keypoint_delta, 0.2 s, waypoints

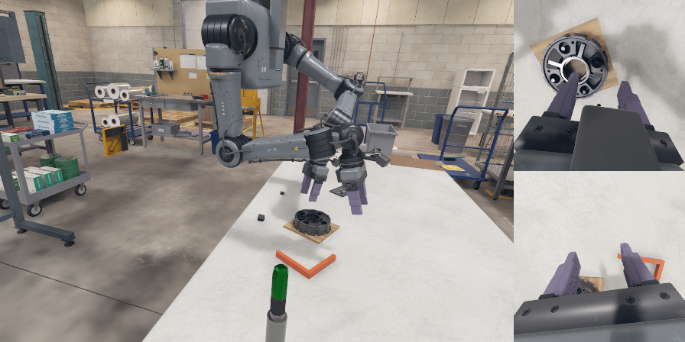R 313 362 734, 27 95 -13, -52 3 -86, 60. L 210 433 957, -17 98 -4, -29 -1 96, 60. Base. Camera 549, 1 34 94, 100 -4 0

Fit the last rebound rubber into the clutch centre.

R500500500 L497499501506501499505499499
